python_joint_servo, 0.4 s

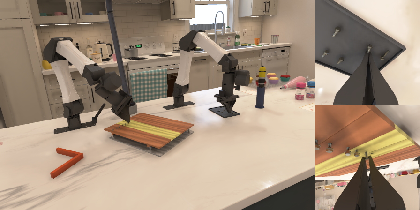R joints 34 -12 136 26 56 -44, 264 -82 57, 4 69 -72, -100 6 0, 6. L joints -23 13 114 54 82 -97, 340 442 16, 4 -13 -99, 96 27 0, 1. Camera 1169 -317 412, -88 38 -30, 41 91 -7
right.servo_j([0.585, -0.203, 2.373, 0.454, 0.984, -0.767])
right.gripper.move(0.006)
left.servo_j([-0.406, 0.225, 1.984, 0.949, 1.432, -1.701])
left.gripper.move(0.001)

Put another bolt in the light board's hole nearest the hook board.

right.servo_j([0.591, -0.203, 2.381, 0.443, 0.990, -0.763])
right.gripper.move(0.017)
left.servo_j([-0.406, 0.223, 1.987, 0.945, 1.432, -1.700])
left.gripper.move(0.000)
